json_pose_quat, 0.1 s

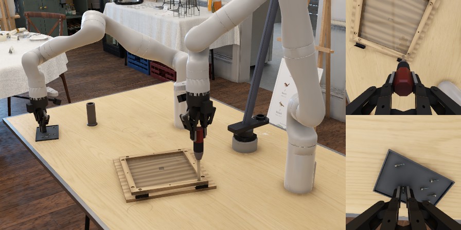R 605 -633 28, 0 0 -100, -8 100 0, 10. L 330 127 203, 0 2 -100, -100 -4 0, 32. Camera 1166 1222 821, -52 -77 -37, -83 56 -2
{"right": {"position": [0.605, -0.633, 0.028], "rotation": [0.001, -0.041, 0.999, 0.000], "gripper": 0.010}, "left": {"position": [0.330, 0.127, 0.203], "rotation": [0.006, -0.721, 0.693, 0.007], "gripper": 0.032}}

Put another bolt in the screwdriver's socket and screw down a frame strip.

{"right": {"position": [0.604, -0.633, 0.028], "rotation": [0.000, -0.042, 0.999, 0.000]}, "left": {"position": [0.330, 0.128, 0.199], "rotation": [0.007, -0.720, 0.694, 0.006], "gripper": 0.022}}
